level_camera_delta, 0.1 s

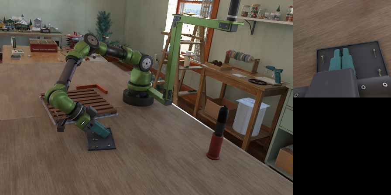R -112 455 782, 72 65 23, 29 0 -96, 6. Camera 476, 4 36 93, 99 -11 0

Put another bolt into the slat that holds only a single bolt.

R497484503501502501494
